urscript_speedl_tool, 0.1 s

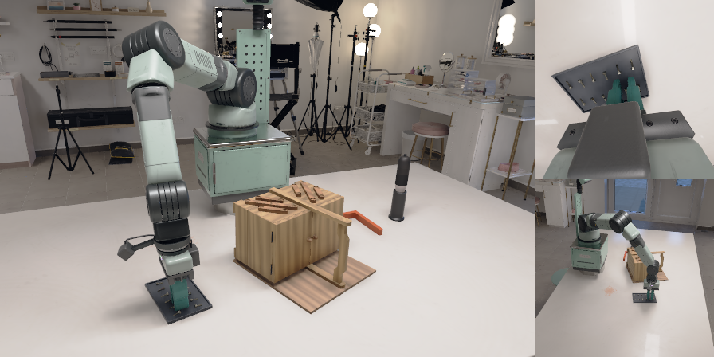R -172 530 688, 4 100 1, 43 -1 -90, 13. Camera 549, 1 35 94, 100 -2 0

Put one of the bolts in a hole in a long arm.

speedl(in_tool([0.000, 0.000, 0.000, 0.00, 0.00, 0.00]), a=5)
rq_move(220)
